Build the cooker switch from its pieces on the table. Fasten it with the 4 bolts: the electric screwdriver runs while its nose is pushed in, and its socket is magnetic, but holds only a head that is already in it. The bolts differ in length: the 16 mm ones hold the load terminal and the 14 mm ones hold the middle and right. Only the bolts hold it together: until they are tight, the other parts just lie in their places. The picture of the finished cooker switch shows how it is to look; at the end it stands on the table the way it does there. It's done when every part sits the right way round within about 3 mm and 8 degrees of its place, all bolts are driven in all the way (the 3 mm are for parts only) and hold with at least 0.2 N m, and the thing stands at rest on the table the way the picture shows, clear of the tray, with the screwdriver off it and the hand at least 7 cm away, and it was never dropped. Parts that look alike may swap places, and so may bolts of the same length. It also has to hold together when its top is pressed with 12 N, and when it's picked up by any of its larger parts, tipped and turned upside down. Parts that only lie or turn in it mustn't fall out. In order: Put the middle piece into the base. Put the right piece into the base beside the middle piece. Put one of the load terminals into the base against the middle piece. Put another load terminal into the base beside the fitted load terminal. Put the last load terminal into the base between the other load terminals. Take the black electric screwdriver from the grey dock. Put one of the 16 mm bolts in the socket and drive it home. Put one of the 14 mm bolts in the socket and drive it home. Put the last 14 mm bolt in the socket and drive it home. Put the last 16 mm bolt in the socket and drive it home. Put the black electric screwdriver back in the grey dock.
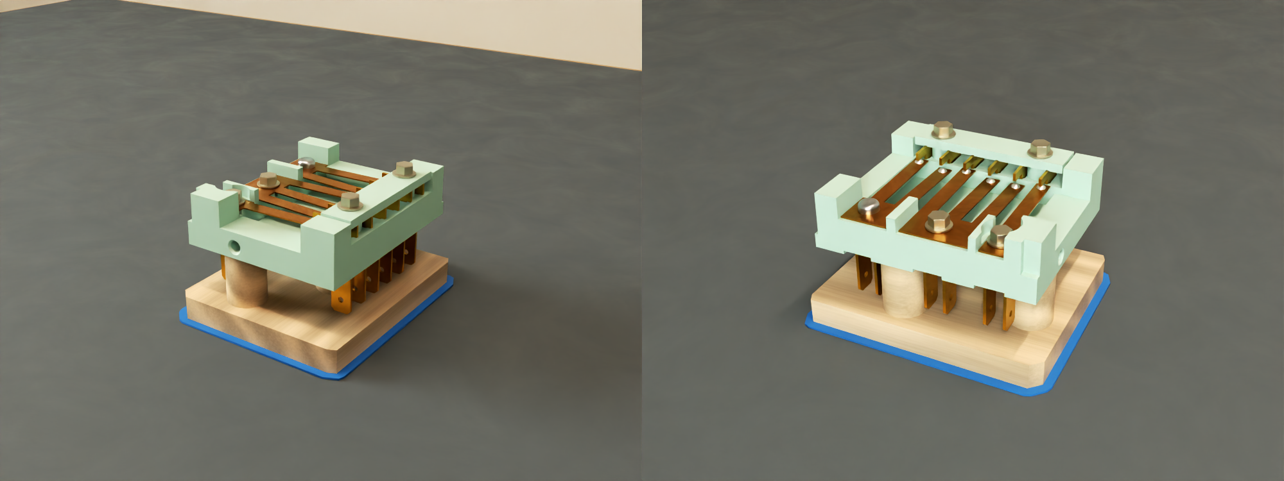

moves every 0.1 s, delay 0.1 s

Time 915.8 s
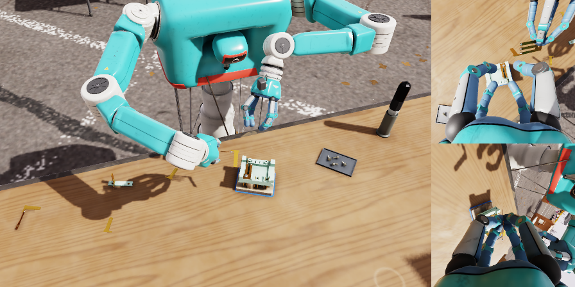C547 R501688424527571565572440535000t500494622i506500623m500505622r494500622e432654437 L529677437476577441414455477040t500530623i523500624m500477624r477500624e613635489

Ri471501476m501467468 L480511497493499504500t500495498i488500496m500512496r512500496
Ri471501476m501467468 L488506498t500488494i478500489m500522489r521500489
Rm501466468 Lt500485492i475500486m500525486r525500486
Rm501466468 L499499500499500500500t500489495i485500491m500515491r516500491
Rm501466468 Lt500497499i495500498m500506497r505500498
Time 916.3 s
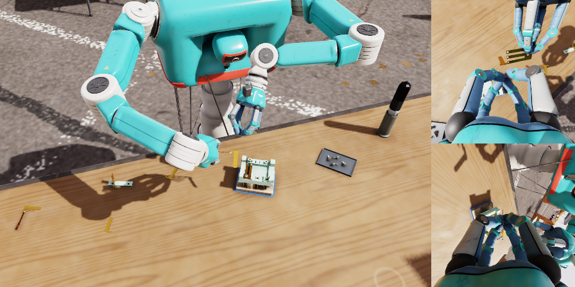C547 R500688423527571565572440535000t500494622i506500623m500505622r494500622e432653437 L521682435474571434416450480005t500512617i506500616m500493617r494500616e606641485

Rm501466468 Lt500509506i514500507m500487506r486500507
Ri471501476m501466467
Rm501466467r531501472
Rm501466467 L500498501
Rm501466467
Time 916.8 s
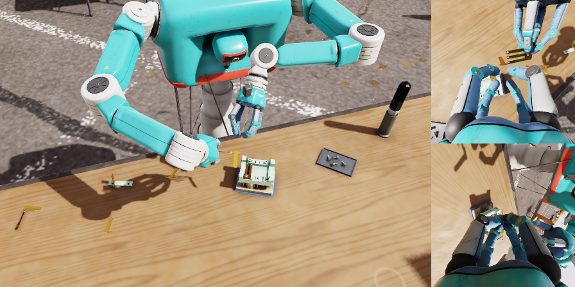C547 R500688423527571565572440535000t500494622i506500623m500505622r494500622e432653437 L521682435474570434416450480024t500519623i518500623m500482623r482500623e606642485

Rm501466467
Rm501466467
Ri471501477m501466467
Ri471501477m501466467
Ri471501477m501466467
Ri471501477m501466467
Ri471501477m501466467
Rt501518487i471501477m501466467
Rt501518487i471501477m501466467
Rt501518487i471501477m501466467
Rt501518487i471501477m501466467
Ri471501477m501466467
Ri471501477m501466467
Ri471501477m501466466
Ri471501477m501466466
Ri471501477m501466466
Ri471501477m501466466
Rt501517488i472501477m501466466
Rt501517488i472501477m501466466
Rt501517488i472501477m501466466
Rt501517488i472501477m501466466
Rt501517488i472501477m502466466
Rt501517488i472501477m502466466
Rt501517488i472501477m502466466
Rt501517488m502466466 L500501498500499501500
Rt501517488m502466466 L500505495499497503500
Rt501517488m502466466 L500510490498495505500
Rt501517488m502466466r532501472 L499515486498495505500
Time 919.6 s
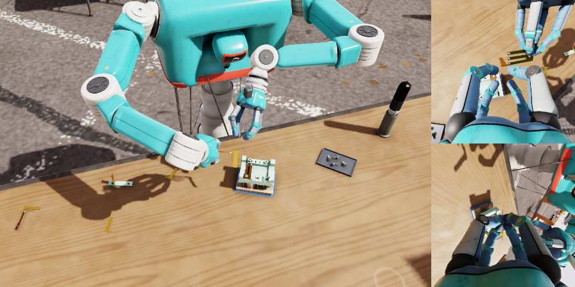C547 R500688424527571565572440535000t500494622i506500623m500505622r494500622e432653437 L521683433474569433418448478026t500520623i519500623m500480623r481500623e606643485

Rt501517488m502466466 L497515487498496504500
Rt501517488m502466466 L495512490
Rt501517488i472501478m502466466 L496507493
Rt501517488i472501478m502466466 L498503496t500499500i498500500m500501500r501500500
Rt501517488m502466465 L498500499t500496500i495500500m500504500r505500500
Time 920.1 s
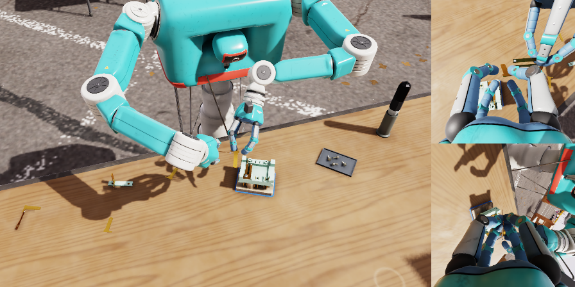C547 R500688423527571565572440535000t500494622i506500623m500505622r494500622e432653437 L520690427474566430422443475026t500520623i519500623m500480623r481500623e603650484

Rt501517488m502465465 L496499501
Rt501517488m502465465 L495498501t500496500i495500500m500505500r505500500
Rt501517488m502465465 L496498501t500496500i494500500m500505500r505500500
Rt501517488m502465465 Lt500496500i495500500m500505500r505500500
Rt501517488i472501478m502465465 L499499501t500496501i494500500m500505500r505500500
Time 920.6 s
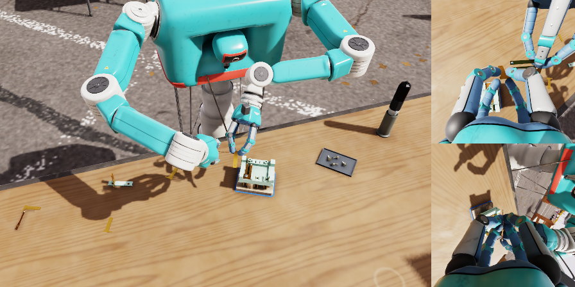C547 R500688423527571565572440535000t500494622i506500623m500505622r494500622e432653437 L518691426474566430422443475016t500515623i514500623m500485623r486500623e602651484

Rt501517488i472501478m502465465 L499499501t500496501i494500500m500505500r505500500
Rt501517488i472501478m502465465 Lt500496500i494500500m500505500r506500500
Rt501517488i472501478m502465465 Lt500494500i494500499m500505500r506500500
Rt501517488i472501478m502465465 Lt500494500i499500499m500506500r501500500
Rt501517488i472501478m502465465 Lt500498498i494500497m500504498r505500497
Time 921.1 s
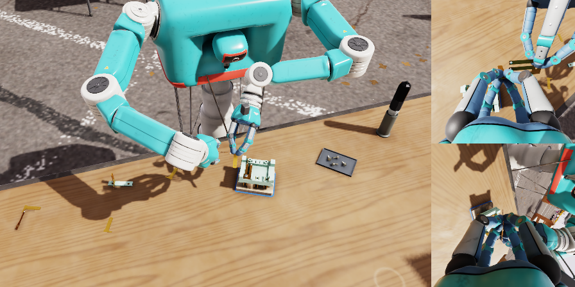C547 R500688423526571565572441535000t500494622i506500623m500505622r494500622e432653437 L518691426474566430422443475005t500509624i508500625m500491624r491500625e601651483

Rt501517488i472501478m502465465r532501471 Lt500489493i480500488m500517489r519500488
Rt501517488i472501478m502465465 Lt500481485i469500476m500528477r530500477
Rt501517489i469500473m502465465r532501472 Lt500477482i465500469m500532471r534500470
Rt501517489m502465465 Lt500478483i466500470m500531473r533500471
Rt501517489m502465465 Li467500471m500530474r532500472
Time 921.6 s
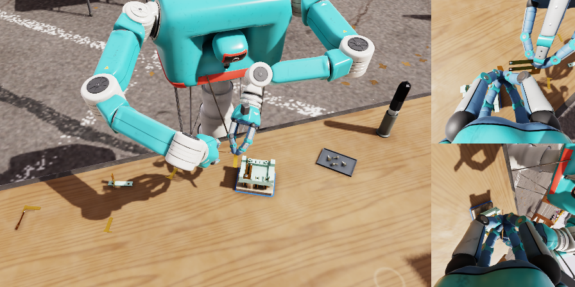C547 R500688423527571565572440535000t500494622i506500623m500505622r494500622e432653437 L518691426473566430422443475000t500506622i506500623m500494622r494500623e601651483

Rt501517488m502465465 Lm500530473
Rt501517488m502465465
Rt501517488m502465465
Rt501517488m502465465
Rt501517488m502465465
Rt501517488m502465465
Rt501517488m502465464 Lr532500473
Rt501517488m502465464
Rt501517488m502465464
Rt501517488m502465464
Rt501517488m502465464 Lr531500473
Rt501517488m502465464
Rt501517488m502465464
Rt501517488m502465464 Li467500472
Rt501517488m502465464 Lt500478483
Rt501517488m502465464
Rt501517488m502465464
Rt501517488m502465464
Rt501517488m502465464
Rt501517488m502465464
Rt501517488m502465464
Rt501517488m502465464
Rt501517488m502465464 Lr531500474
Rt501517488m502465464 Lt500478482
Rt501516488m502465464
Rt501516488m502465464
Rt501516488m502465464
Rt501516489m502465464
Rt501516489m502465464
Rt501516489m502465464 Li468500473m500531473
Rt501516489m502465464r532500471
Rt501516489m502465464
Rt501516489m502465464
Rt501516489m502465464
Rt501516489m502465463 Lm500531472r530500475
Rt501516489m502465463
Rt501516489m502465463
Rt501516490m502465464
Rt501516489m502465463
Rt501516489m502465463
Rt501516489m502465464
Rt501516489m502465464
Rt501516489m502465464 Lm500531471
Rt501516489m502465464
Rt501516489m502465463 Li468500474
Rt501516489m502465463
Rt501516489m502465463 Lr530500476
Rt501516489m502465463 Lm500532471
Rt501516489m502465463
Rt501516489m502465463
Rt501516489m502465463
Rt501516489m502465463
Rt501516489m502465463 Lm500532470
Rt501516489m502465463
Rt501516489m502465463 Li469499474
Rt501516489m502465463
Rt501516489m502465463
Rt501516489m502465463
Rt501516489m502465463
Rt501516489m502465463 Lr529499477
Rt501516489m502465463 Lr529499477
Rt501516490m502465463 Lt500477482i469499475r529499477
Rt501516490m502465463 Li469499475r529499477
Rt501514491i471500476m502467469r530500475 Li469499475m500532469r529499477
Rt500507496i485500491m501482488r515500490 Li469499475r529499477
Rt500499500i501500500m500501500r499500500 Li469499475r529499477
Rt500498500i502500500m500502500r498500500 Li469499475r529499477
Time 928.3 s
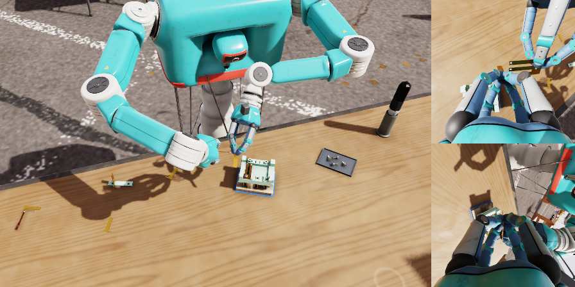C547 R500688424526571565572440535000t500494622i506500623m500505622r494500622e432653437 L518691426474566430422443475000t500506622i506500624m500494622r494500623e601651483

Rt500497500i503500500m500502500r497500500 Li469499475r529499477
Rt500497499i503500499m500502499r497500499 Lt500477481i469499475m500530473r529499477
Rt500494499i507500499m500506499r494500499 Li469499475r529499477
Rt500494500m500508499r493500500 Li469499475r529499477
Rt500496501i505500500m500507500r495500501 Li469499475r529499477
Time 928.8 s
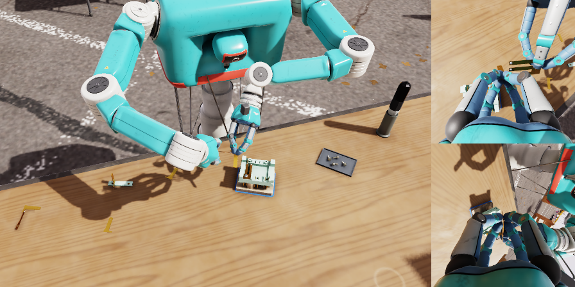C547 R500688423527571565572440535008t500489622i511500623m500510623r490500622e432653437 L518691426474566430422443475000t500506622i506500624m500494622r494500623e601651483

Ri502500501m500503501 Li467500470r529499477
Lr529499477
R499497500 Lr529499477
R498494497 Lr529499478
R495490493 Lr529499478
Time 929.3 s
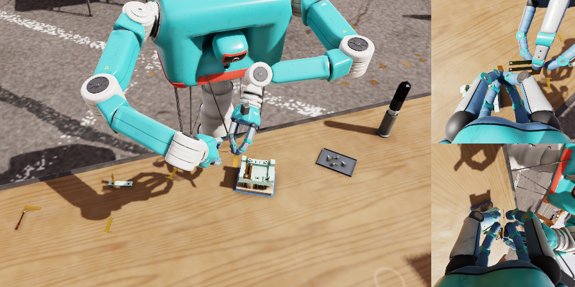C547 R500688423526571565572440535017t500485623i515500623m500516623r485500623e432653437 L518691426473566430422443475000t500506622i506500623m500494622r494500623e601651483

R492487490499499500500 Lm500531473r529499478
R483489489497498499500 L501498502502498502500r529499478
R473493490495497499500 L502499503504495504500r529499478
R463498492493495498500e473491504 L504500505508490507500r529499478
R455504494491493497500 L506500507513484511500r529499478
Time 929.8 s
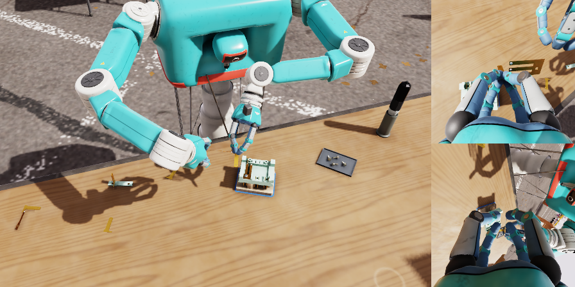C547 R491684417525574562570442541017t500485623i515500623m500515623r485500623e430649437 L518691427474568432426441468000t500506622i506500623m500494622r494500623e602651484

R451508496489492497500 L508500508516479514500m500531472r529499477e500506501
R449509496489491497500 L510501509518475515500r529499477
R448510496489491498500 L511502510519472514500r528499478
R447513496489491498500 L511503510520470514500t500480485r529499478
R447512496489490498500 L510502509519469512500r529499478
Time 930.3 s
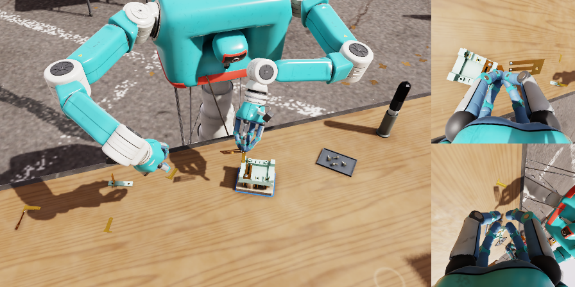C547 R463690414521584550559449562017t500485623i515500623m500515623r485500623e409646443 L524693432482583447468444424000t500505622i506500623m500494622r494500623e602656484

R448510497490490499500 L510502509517469511500r528499478
R448509497490490499500 L510502509517468509500r528499478
R448510497489490499500 L510502509516467508500r528499478
R447511497489490500500 L509503508515469506500m500531471r528499478
R447510498490490500500 L509504507513472504500m500530473r530499476
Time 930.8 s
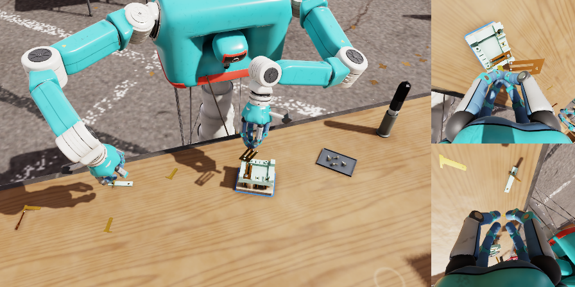C547 R434697411515592535544462581017t500485623i515500623m500515623r485500623e392644454 L530695437491594468529472409000t500506622i506500623m500494622r494500623e599661484

R447510497490489500500 L507506506510477502500r530499476
R447511497490489501500 L504507505506484501500r530499476
R447511497490489501500 L502507503503491501500r529499476
R448510496490489501500 L501506502r529499476
R448510495491489502500 L500503501r529499476
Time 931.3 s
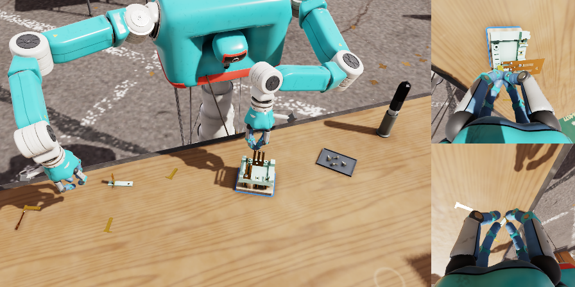C547 R405704408509598520526479594017t500485623i515500623m500515623r485500623e381641466 L533700439496598479558485420000t500506622i506500623m500494622r494500623e597664485

R448511495491489502500 L500500500500500500500r529499476
R449512496491490502500 Lr529499476
R451512497491490503500 L500498501r529499476
R459512498492491503500 Lr529499476
R469511499494493502500 Lr529499476
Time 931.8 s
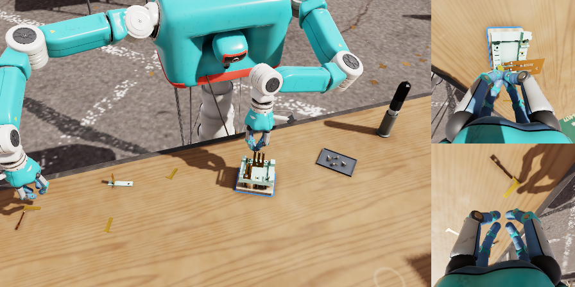C547 R377711405502600504507495600017t500485623i515500623m500515623r485500623e376640473 L533700439496598479558486420000t500506622i506500623m500494622r494500623e597665485

R480509500496495501500 Lr529499476
R490506500 Lr529499476
R497503501 Lr529499476
Lr529499476
R500498501 Lr529499476
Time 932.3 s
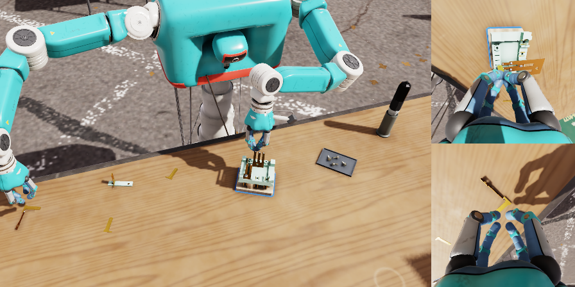C547 R370716404501600500501500600017t500485623i515500623m500515623r485500623e375641474 L533701439496598479558486420000t500506622i506500623m500494622r494500623e597665485

Lr529499476
Lr529499476
Lr529499476
Lr529499476
Lr529499476
Lr529499476
Lr529499476
Lr529499476
Lr529499476
Lr529499476
Lr529499476
Lr529499476
Lr529499476
Lr529499476
Lr529499476
Lr529499476
Lr529499476
Lr529499476
Lr529499476
Lr529499476
Lr529499476
Lr529499476
Lr529499476
Lr529499476
Lr529499476
Lr529499476
Lr529499476
Lr529499476
Lr529499476
Lr529499476
Lr529499476
Lr529499476
Lr529499476
Lr529499476
Lr529499476
Lr529499476
Lr529499476
Lr529499476
Lr529499476
L501501501r529499476
L503503501501500501500r529499476
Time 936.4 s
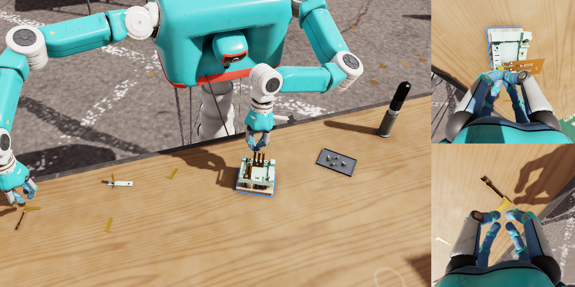C547 R370715404501600500502500600017t500485623i515500623m500515623r485500623e375641474 L533700439496598479558485420000t500506622i506500623m500494622r494500623e597665485

L504504501r529499476
L504504501501500501500r529499476
L503505502r529499476
L502505502r529499476
L500504501r529499476
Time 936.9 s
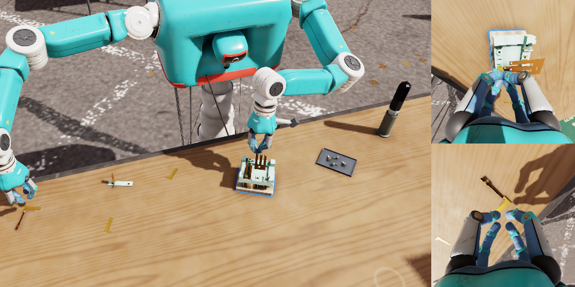C547 R370715404501600500502500600017t500485623i515500623m500515623r485500623e375641474 L534703440494598481558488420000t500506622i506500623m500494622r494500623e599667486

L500502500r529499476
L500500501r529499476
L500500501r529499476
L499500501r529499476
L498500501
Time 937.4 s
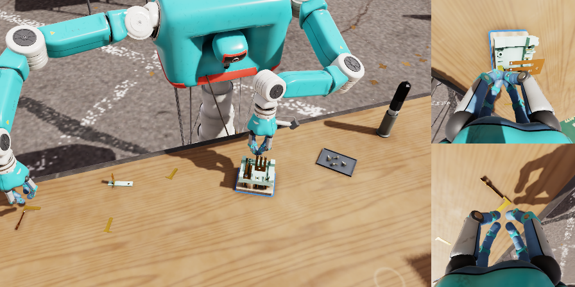C547 R370715404501600500502500600017t500485623i515500623m500515623r485500623e375641474 L535705440494598481558488420000t500506622i506500623m500494622r494500623e599668486

Lm500530474
L498500501m500531472r529499477
Lr529499477
L498500501r529499477
L498500501r529499477
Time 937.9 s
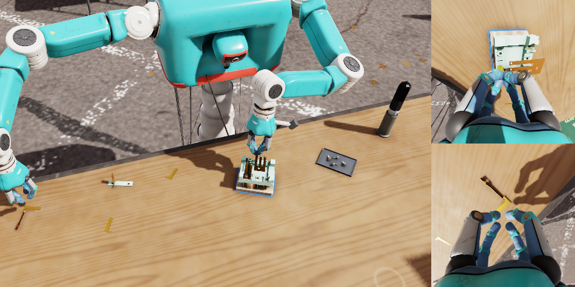C547 R370715405501600500502500600017t500485623i515500623m500515623r485500623e375641474 L534705440494598480558487420000t500506622i506500623m500494622r494500623e598668486

L498501500m500530473r529499476
Lr529499476
L499500501r529499476
L500499501r529499476
L500499501r529499476
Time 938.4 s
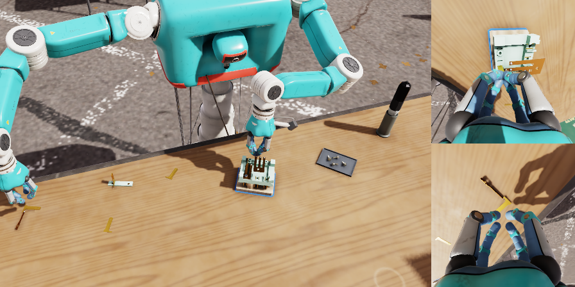C547 R370715404501600500502500600017t500485623i515500623m500515623r485500623e375641474 L534706440494598481558487420000t500506622i506500623m500494622r494500623e598668486

Lr529499476
Lr529499476
Lr529499476
Lr529499476
Lr529499476
Lr529499476
Lr529499476
Lr529499476
Lr529499476
Lr529499476
Lr529499476
Lr529499476
Lr529499476
Lr529499476
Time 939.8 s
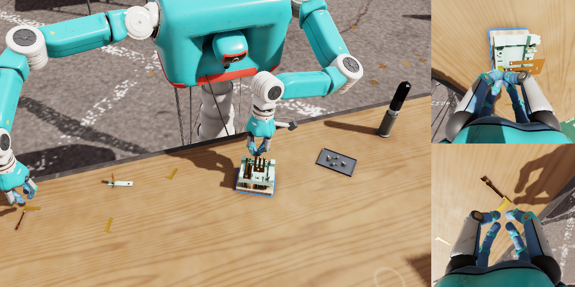C547 R370715404501600500502500600017t500485623i515500623m500515623r485500623e375641474 L534707440494598481558487420000t500506622i506500623m500494622r494500623e598668486

Lr529499476
Lr529499476
Lr529499476
Lr529499476
Lr529499476
Lr529499476
Lr529499476
Lr529499476
Lr529499476
Lr529499476
Lr529499476
Lr529499476
Lr529499476
Lr529499476
Lr529499476
Lr529499476
Lr529499476
Lr529499476
Lr529499476
Lr529499476
Lr529499476
Lr529499476
Lr529499476
Lr529499476
Lr529499476
L501499500500501501500r529499476
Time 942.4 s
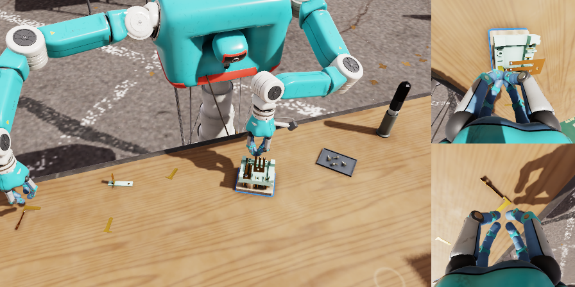C547 R370715404501600500502500600017t500485623i515500623m500515623r485500623e375641474 L534707440494598481558487420000t500506622i506500623m500494622r494500623e598668486

L501501500502501502500r529499476
L501504500r529499476
L501506500502500501500
L500507501r529499476
L499507501501500500500
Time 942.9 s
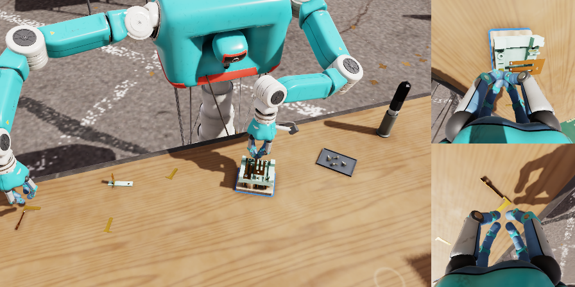C547 R370715404501600500502500600017t500485623i515500623m500515623r485500623e375641474 L534709439492598484558491419000t500506622i506500623m500494622r494500623e599670487

L499507500502500499500
L500507501m500530474
L500505501
L500504500501500500500
Lr529499476
